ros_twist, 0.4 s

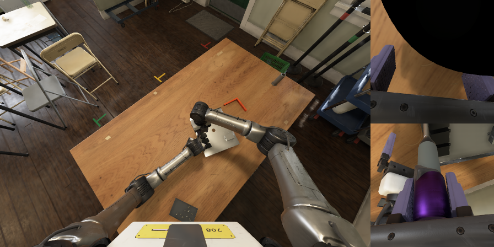R 439 -96 200, -21 -17 -96, 38 -92 8, 37. L 390 -78 65, 31 -15 -94, -42 -91 0, 94. Base. Head 0 69. Camera 216 0 883, 36 0 -93, 0 -100 0

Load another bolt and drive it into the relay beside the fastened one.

right_twist: {linear: {x: 0.000, y: 0.000, z: -0.002}, angular: {x: 0.01, y: 0.01, z: -0.01}}
right_gripper: {position: 0.027}
left_twist: {linear: {x: 0.000, y: 0.000, z: 0.000}, angular: {x: 0.00, y: 0.00, z: 0.00}}
left_gripper: {position: 0.094}
cmd_vel: {linear: {x: 0.000, y: 0.000}, angular: {z: 0.000}}
head: {pan: 0.00, tilt: 0.00}
